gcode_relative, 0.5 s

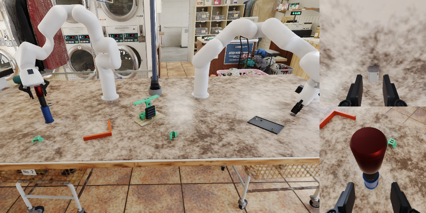R 343 -642 162, 56 47 -68, 65 -76 1, 54. L 386 798 49, -19 -16 -97, 63 -78 0, 31. Camera 1271 55 525, -89 -2 -45, 0 100 -3

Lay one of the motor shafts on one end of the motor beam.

T1 G91 G1 X67.0 Y-66.9 Z-13.5 A-5.4 B11.2 C-5.5 S36.4
T2 G91 G1 X-1.5 Y-2.3 Z-15.4 A-0.2 B0.5 C0.0 S31.0
